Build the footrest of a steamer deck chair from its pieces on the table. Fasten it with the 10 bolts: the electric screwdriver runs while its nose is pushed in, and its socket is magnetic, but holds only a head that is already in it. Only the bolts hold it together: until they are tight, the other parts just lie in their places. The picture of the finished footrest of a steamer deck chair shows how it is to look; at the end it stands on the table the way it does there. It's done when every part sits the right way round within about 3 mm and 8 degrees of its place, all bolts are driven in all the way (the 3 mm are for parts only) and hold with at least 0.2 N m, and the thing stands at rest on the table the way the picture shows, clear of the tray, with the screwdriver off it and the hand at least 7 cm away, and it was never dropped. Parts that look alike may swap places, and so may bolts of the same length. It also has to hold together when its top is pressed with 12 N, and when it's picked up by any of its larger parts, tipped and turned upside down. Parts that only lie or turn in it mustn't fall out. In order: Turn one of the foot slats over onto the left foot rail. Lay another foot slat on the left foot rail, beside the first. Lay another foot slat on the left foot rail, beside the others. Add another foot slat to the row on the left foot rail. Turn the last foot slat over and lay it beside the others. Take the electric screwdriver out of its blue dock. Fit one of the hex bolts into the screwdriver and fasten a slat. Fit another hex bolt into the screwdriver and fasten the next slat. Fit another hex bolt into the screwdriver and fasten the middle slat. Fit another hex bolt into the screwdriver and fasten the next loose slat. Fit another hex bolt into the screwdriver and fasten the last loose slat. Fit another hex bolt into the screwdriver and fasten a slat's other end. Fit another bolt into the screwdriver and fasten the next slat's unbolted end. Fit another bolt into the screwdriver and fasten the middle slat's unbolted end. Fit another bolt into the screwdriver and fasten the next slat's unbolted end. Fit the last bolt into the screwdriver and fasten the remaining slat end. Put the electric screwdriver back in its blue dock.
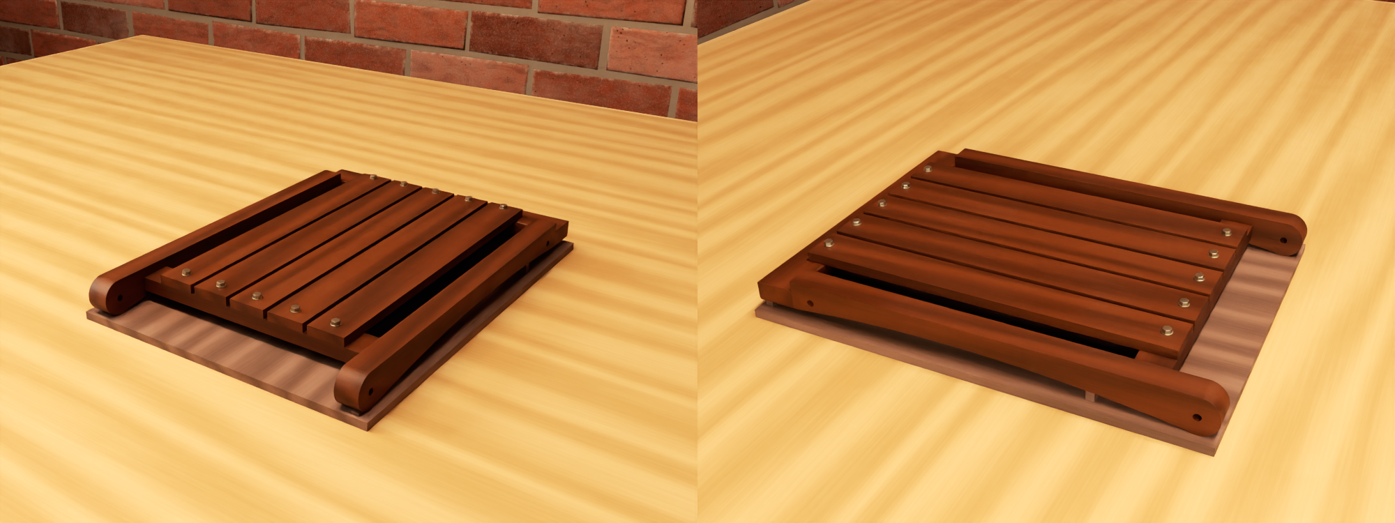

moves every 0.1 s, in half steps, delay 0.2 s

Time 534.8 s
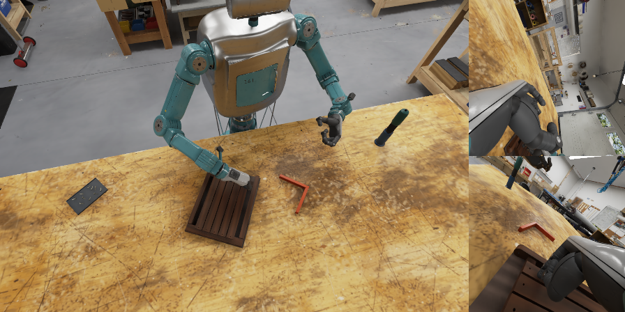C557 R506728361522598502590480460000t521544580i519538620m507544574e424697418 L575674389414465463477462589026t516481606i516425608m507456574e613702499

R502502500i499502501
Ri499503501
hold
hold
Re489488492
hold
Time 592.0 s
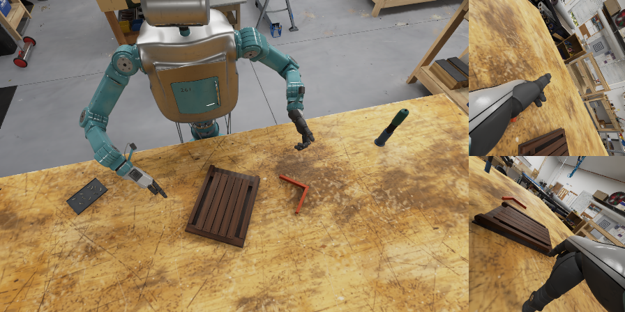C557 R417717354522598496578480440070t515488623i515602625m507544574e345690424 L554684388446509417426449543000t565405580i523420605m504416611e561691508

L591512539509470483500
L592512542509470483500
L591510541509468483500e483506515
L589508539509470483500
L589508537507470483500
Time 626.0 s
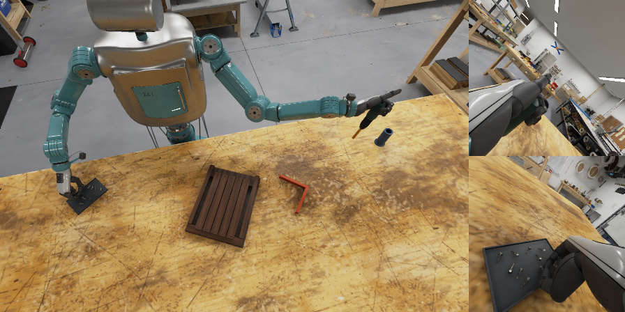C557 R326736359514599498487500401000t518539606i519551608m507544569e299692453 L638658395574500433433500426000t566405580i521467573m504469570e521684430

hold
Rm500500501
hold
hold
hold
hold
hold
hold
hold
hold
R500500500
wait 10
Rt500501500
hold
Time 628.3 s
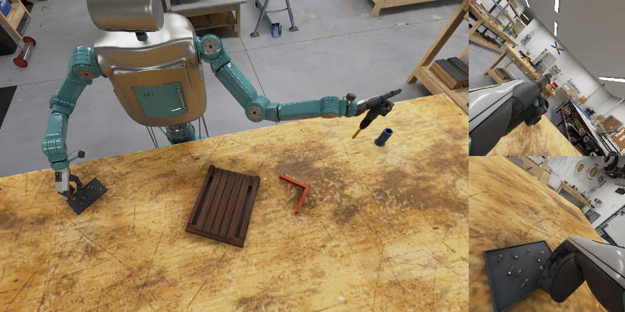C557 R326735359514599498487500401000t518539606i519551608m507544569e298692453 L638658395574500433433500426000t566405580i521467573m504469570e521684430

hold
hold
hold
hold
hold
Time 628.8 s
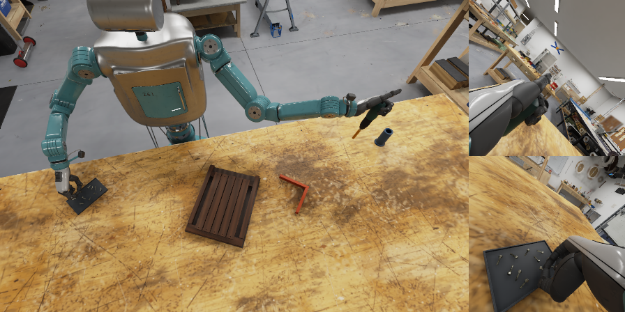C557 R326735359514599498487500401000t518539606i519551608m507544569e298692453 L638658395574500433433500426000t566405580i521467573m504469570e521684430

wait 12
R500498500 L496498499
R500494500 L487496496500504500500
R502488498500500498500 L471494489500510500500
R507484497501500496500 L452490484502516502500
R511482496499498494500 L431488476502522502500
R515480494500498490500 L416488470500528500500e478552547
R521480493500498486500 L409488465498532500500
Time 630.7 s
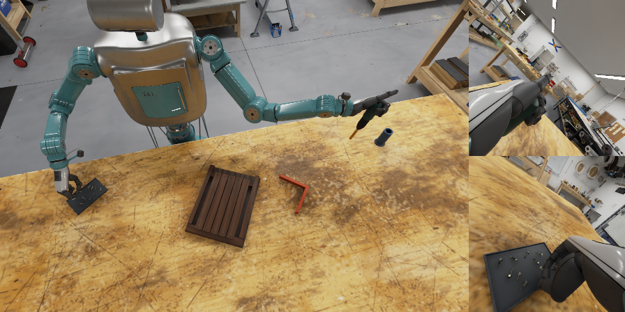C557 R327732359516599498487500401000t518539606i519551608m507544569e298691452 L630657392568500427427500432000t566405580i521467573m504469570e517691434

R530482491501498482500 L405486464500534502500m501496489
R534486489501498482500 L404486466500534500500e486534550
R536490490501498480500 L404488468500532500500
R536490490499498480500 L406490468500532500500i501497490
R536490488499498480500 L406488468500532500500e489520541
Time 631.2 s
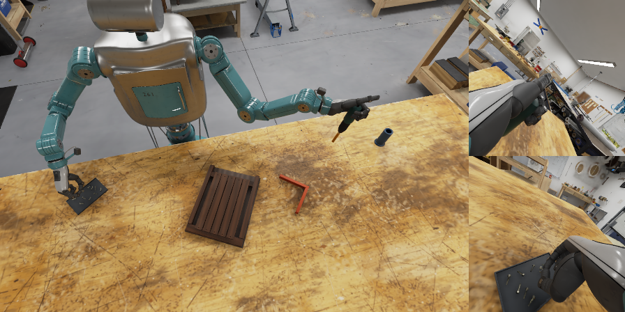C557 R335728356529596499490502401000t518539606i519551608m507544569e299693449 L604654383545499411411499455000t566405580i521467572m504470570e512702446

R536490488501498480500i500498499 L406488470500532502500
R536490490501498480500 L406488470500530502500m501496489
R536492490499498480500e520518489 L406488470500530500500e493512527
R536490488499498480500 L406486470500532500500
R538490490499496480500 L406486470500532500500
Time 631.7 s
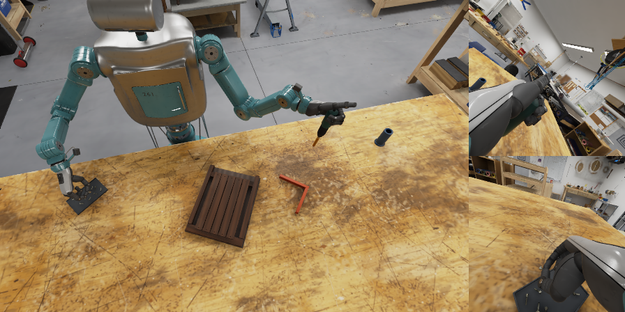C557 R346725353547588500492504400000t518539606i519551608m507544569e303696445 L578651375519498402402498481000t566405580i521467572m504470570e508706453

R536490490499496480500 L406488470500530500500
R536492490501498480500 L406490470500528500500e496504512
R534492489501498480500 L406488470500528500500
R536492490501498480500 L406486470500528500500
R536490488499498480500 L404486470500528500500
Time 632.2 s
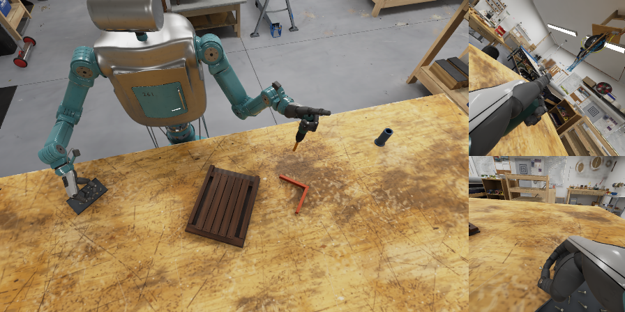C557 R356722350562578501495505400000t518539606i519551608m507544569e308700442 L552649367493496400400498508000t566405580i521467572m504470570e506708456

R534490487499498480500 L403486472500528500500i501497490
R536490488499498480500 L403488474500530500500e501500494
R536492488501498480500 L405488474500528500500
R536492488501498480500 L407488475500526500500
R536492488499498480500 L405486474500526500500
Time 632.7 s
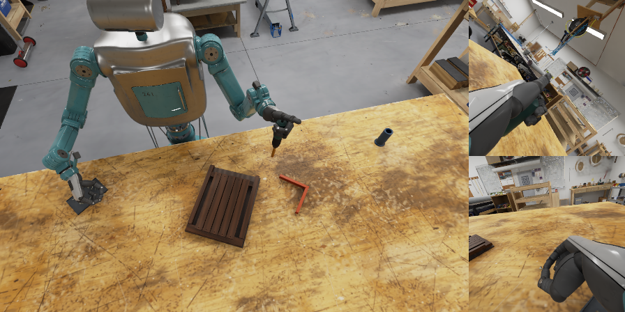C557 R366719347575566503499506400000t518539606i519551608m507544569e313703438 L525645360468495406405498533000t566405580i522468572m504470569e504708453

R536492490499498482500 L405488476500526498500i500497490
R536492490501498482500 L405488476500526498500e494496477
R536492490501498480500 L403488474500526500500
R538490488499498480500 L403490474500526500500
R538492488499498480500 L403490474500526500500
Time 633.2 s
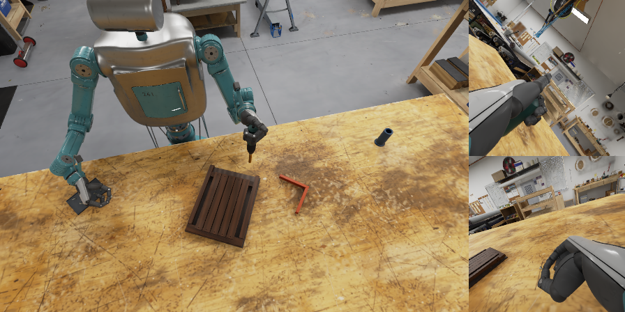C557 R377716344586551505502506400000t518539606i519551608m507544569e320706435 L499642353447494416415499553000t566405580i521468572m504470569e500707446

R536492488499498480500 L403490476500526498500
R536492488501498480500 L401490476500524498500
R538490490501498480500 L400488478500524500500e492488464
R538490490501498480500 L400488479500524500500m501496489e507482467
R538492490499498480500 L402490480500524500500e510478465
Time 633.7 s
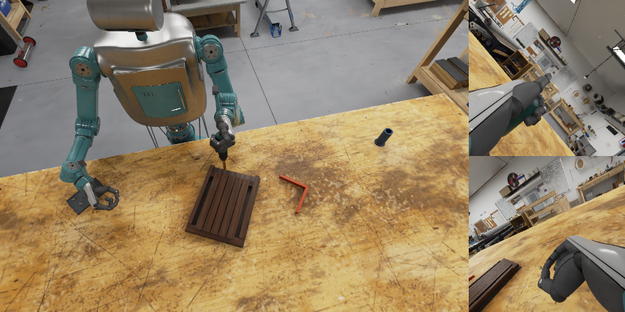C557 R387713341594534507505506400000t518539606i519551608m507544569e328709432 L471640347429493430430499571000t566405580i521468572m504470569e493706436

R538492488499498480500 L400490479500524500500e504476462
R538492488501498480500 L400490479500524498500e501474460
R538492490501498482500t500502500 L400488479500522498500e501470456
R538492490499498482500 L400488481498522500500m501495489e506464452
R540492490499498480500 L400488479500522500500e504458452
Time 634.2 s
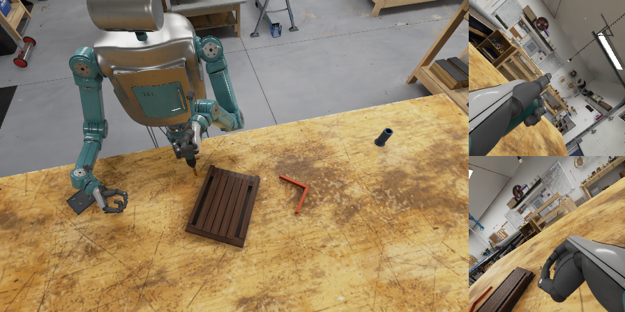C557 R397710338598516509508505400000t518539606i519551608m507544569e338711428 L444637343416492447447500585000t566405580i521468571m504471569e493699426

R540492488501498480500e529498484 L400488478500522500500e504450448
R540490488501498480500e519496481 L400488479500522500500e498448449
R538494488501498480500e517496481 L400490481500522498500e492448450
R538492488501498480500e522494479 L400488481500522498500e475450453
R538492490501498482500e522494479 L406488482498520500500
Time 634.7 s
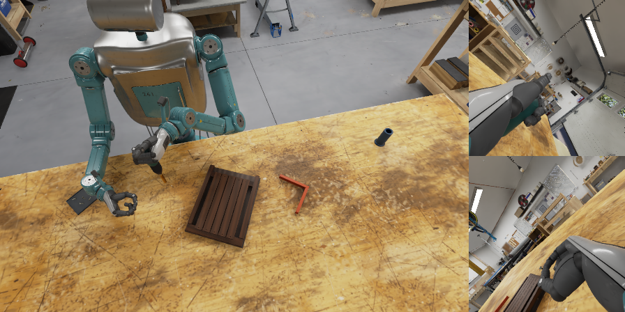C557 R408708335599498511511503401000t518539607i519551608m507544569e346710424 L416635338407491465465500594000t566405580i521468571m504471569e492687413

R536492490499498482500 L413490486498516500500
R532494491501498484500 L431492489500514498500
R526494492500500488500 L457492493500510498500
R519494495499500492500 L479494494500504500500
R513496496501500494500
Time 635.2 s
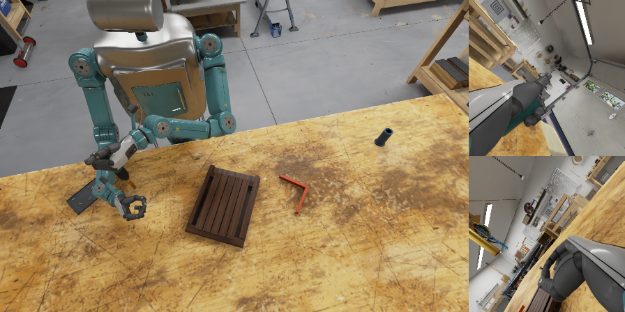C557 R417705332597482513514501401000t518539607i519551608m507544569e353709419 L393633335402491481480502598000t566405580i521468571m504471569e481680405

R507498497 L498498500500500498500
R504500501500500498500
hold
hold
L500498500500500498500
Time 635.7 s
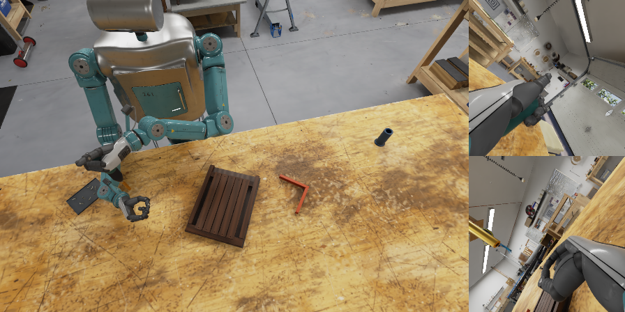C557 R420704331597478513514501401000t518539607i519551608m507544569e356709419 L391632335402491482482502598000t566405580i521468571m504471569e481679405

hold
hold
hold
hold
hold
hold
hold
hold
hold
R500500500
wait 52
L502500498500498498500
R500496500 L507502497500496498500
R502492500500502500500e491502503 L513504492498492498500
R504488503500506500500 L525510484498488498500
R504486503500508500500e486506512 L534518477500482500500e498520514
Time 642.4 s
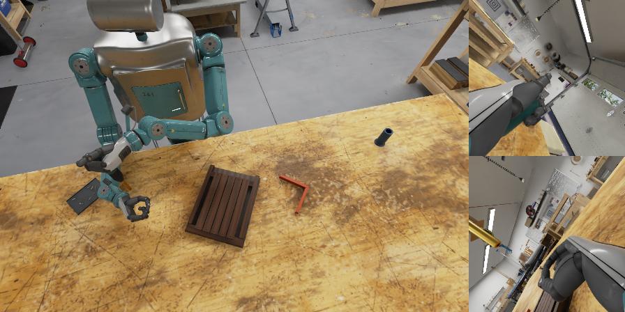C557 R420704331597478513514501401000t518539607i519551608m507544569e355709419 L392633334402492480479502598000t566405580i521468571m504471569e480680405

R505480505502510500500 L541524470500476500500
R503478505502510500500e484504514 L539528470498476500500
R503480505500508498500 L534526477498480500500
R504484503500506498500e487502504 L525520486500486500500
R502490502 L513514492500492500500
